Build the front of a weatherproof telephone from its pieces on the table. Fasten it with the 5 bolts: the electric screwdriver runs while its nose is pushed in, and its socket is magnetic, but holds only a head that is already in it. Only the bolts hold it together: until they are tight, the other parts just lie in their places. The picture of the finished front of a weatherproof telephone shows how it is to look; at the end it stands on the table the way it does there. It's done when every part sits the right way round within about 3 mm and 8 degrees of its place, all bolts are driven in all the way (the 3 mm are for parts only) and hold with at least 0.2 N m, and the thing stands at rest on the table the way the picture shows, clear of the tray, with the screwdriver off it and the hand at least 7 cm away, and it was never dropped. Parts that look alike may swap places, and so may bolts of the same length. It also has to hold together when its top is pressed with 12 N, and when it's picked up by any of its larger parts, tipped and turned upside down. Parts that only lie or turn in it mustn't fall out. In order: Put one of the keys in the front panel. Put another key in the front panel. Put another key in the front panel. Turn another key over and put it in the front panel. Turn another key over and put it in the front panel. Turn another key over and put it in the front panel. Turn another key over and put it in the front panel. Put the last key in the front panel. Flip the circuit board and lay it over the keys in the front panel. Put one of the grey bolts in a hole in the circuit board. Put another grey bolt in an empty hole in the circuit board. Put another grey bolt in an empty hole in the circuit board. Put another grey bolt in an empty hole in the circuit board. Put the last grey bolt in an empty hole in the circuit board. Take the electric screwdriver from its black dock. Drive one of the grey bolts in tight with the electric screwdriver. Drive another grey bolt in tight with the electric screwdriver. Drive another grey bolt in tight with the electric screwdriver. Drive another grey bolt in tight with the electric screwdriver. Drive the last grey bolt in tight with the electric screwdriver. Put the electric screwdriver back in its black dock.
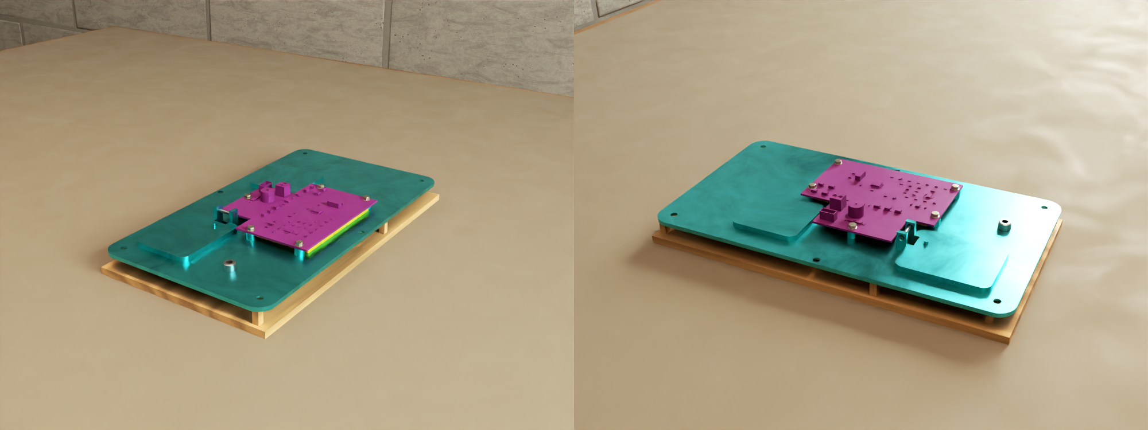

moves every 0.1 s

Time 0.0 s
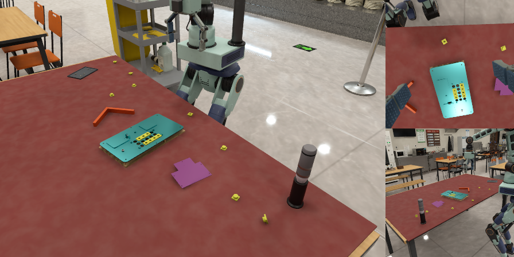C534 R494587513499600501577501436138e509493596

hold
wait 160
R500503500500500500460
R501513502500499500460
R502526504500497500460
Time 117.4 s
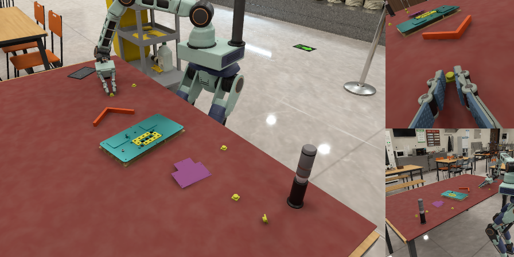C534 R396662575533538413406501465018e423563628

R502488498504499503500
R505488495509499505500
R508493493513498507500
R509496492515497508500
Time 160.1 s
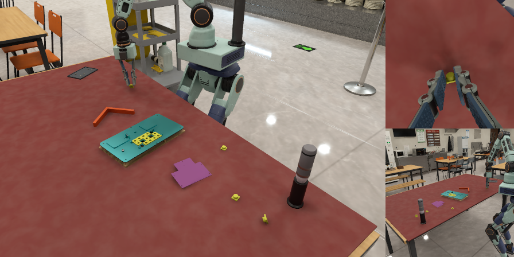C534 R421657590505600491600495497018e454511616

R500502498482498502500
R500502498482497502500
R499502499482497502500
R499502498482498502500
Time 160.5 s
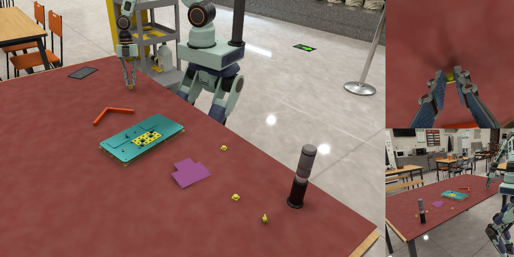C534 R421657589503594466600498502018e454516640

R499503498483498502500
R499504498486498501500
R500507499491499501500
R500509499496500501500
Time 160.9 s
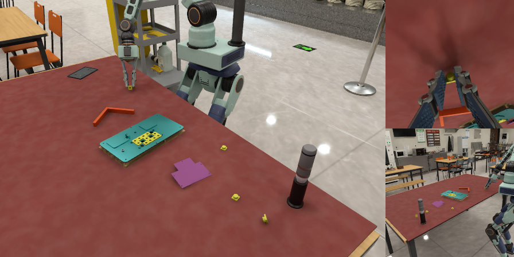C534 R421659589502585448600501505018e455528660

R500507499
R500503500500500500500
hold
hold
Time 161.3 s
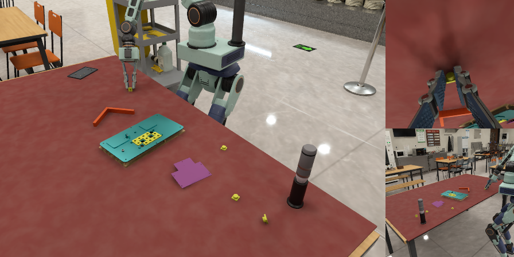C534 R421661588501585447600501505018e454530662

hold
hold
hold
R500500500500500500514
R500500500500500500511
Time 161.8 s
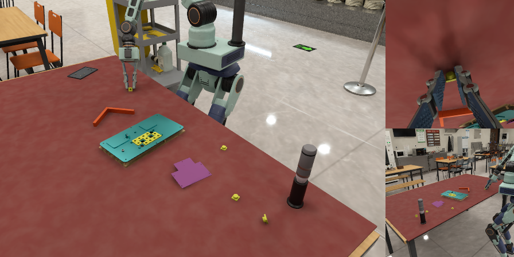C534 R421661588501585447600501505028e454530662

hold
hold
hold
R500498499502500500500
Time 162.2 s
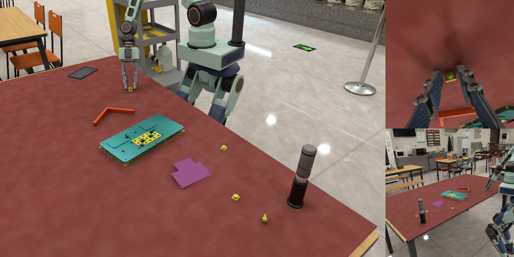C534 R421661588501585447600501505029e454530662

R500494498506500500500
R501494497511500500500
R501496496515500500500
R500498496517500501500
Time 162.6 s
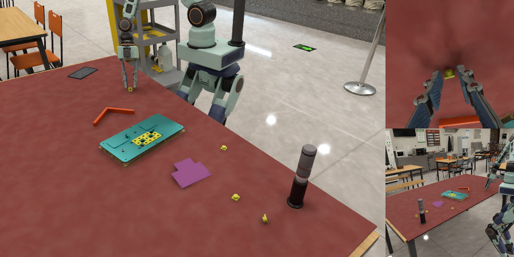C534 R421659587501593463600501505029e453520646

R500498496518499501500
R500498496519499501500
R500499496519500501500
R500499496519500501500
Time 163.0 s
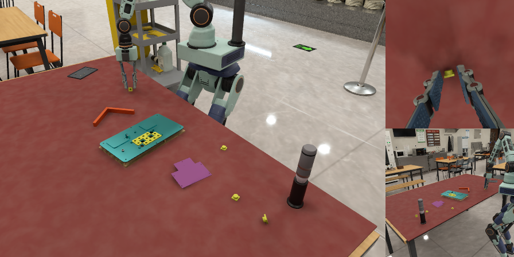C534 R421658585500599490600501506029e454511616

R500499496519500501500
R501499496519500501500
R500499496519500501500
R500500497519500501500
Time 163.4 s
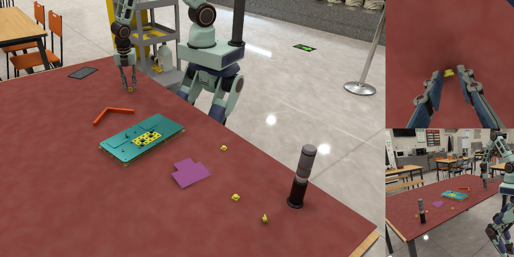C534 R421658583498599517600501506029e458511591

R500501496520500501500
R500501496520500501500
R500501497519500501500
R500501497519500501500
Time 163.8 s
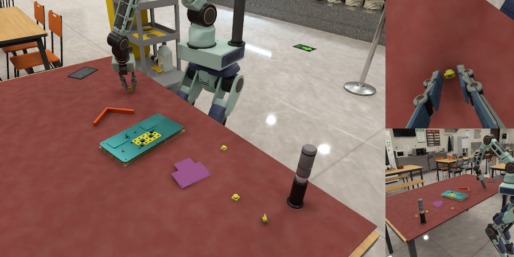C534 R421658582498590544600500505029e461518572

R500501497519500501500
R500502496519499501500
R501502496518499501500
R500502496518500502500
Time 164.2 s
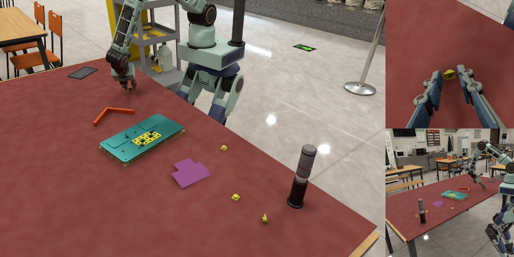C534 R421658580496574567600500506029e462530556

R500503497518500502500
R501503497518500501500
R501503497518500501500
R501503497518500501500
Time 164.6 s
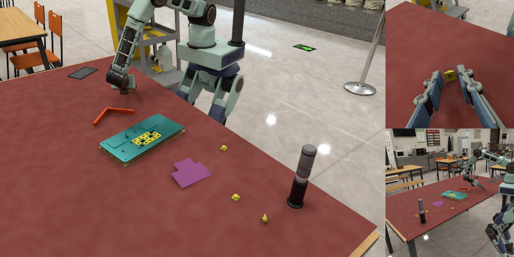C534 R422659578495552585600500506029e463546544

R501503497517499501500
R500503498514499501500
R500503498511500500500
R500502499507500500500
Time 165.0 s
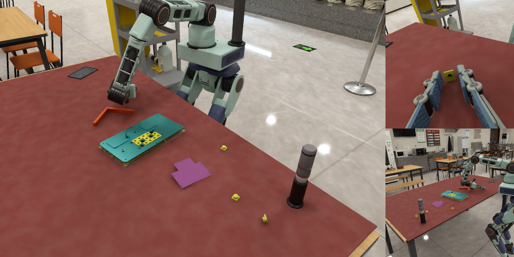C534 R422661577495535594600500506029e464562538

hold
hold
hold
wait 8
R500501501
